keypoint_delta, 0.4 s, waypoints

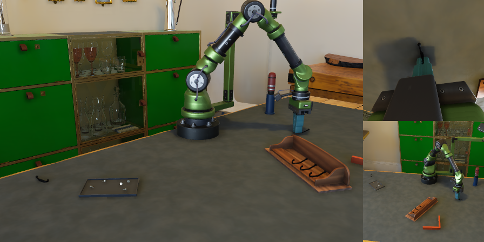R 459 427 1307, 0 100 0, 12 0 -99, 4. Camera 443, 0 29 96, 100 0 0

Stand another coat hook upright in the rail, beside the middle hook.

R493459483500500495499500504
